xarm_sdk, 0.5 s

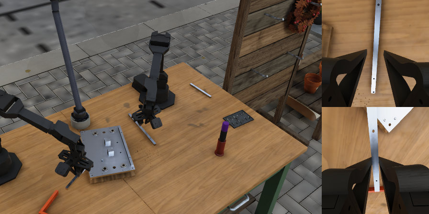R 377 -231 854, -1 0 -100, 90 43 -1, 11. L 239 229 813, -26 3 -97, 11 99 0, 32. Camera 1455 -764 2194, -58 52 -63, 63 77 7
right.set_servo_cartesian([376.8, -231.4, 853.6, -179.6, -0.3, 115.5])
right.set_gripper_position(135)
left.set_servo_cartesian([238.6, 229.4, 812.6, -179.9, -15.0, 173.4])
left.set_gripper_position(408)

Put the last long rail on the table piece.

right.set_servo_cartesian([392.4, -170.7, 856.6, -179.5, -0.2, 95.8])
right.set_gripper_position(7)
left.set_servo_cartesian([238.5, 229.5, 812.6, -179.9, -14.9, 173.3])
